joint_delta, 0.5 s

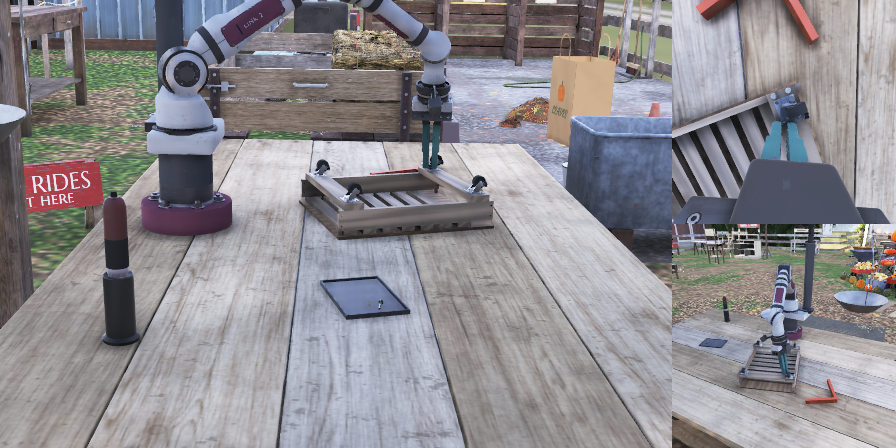R joints -18 50 75 -4 59 -87, 481 196 86, 3 18 -98, 99 -15 0, 6. Camera 271 -1607 475, 1 96 -28, 100 0 2

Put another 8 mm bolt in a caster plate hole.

R500503501502496500497
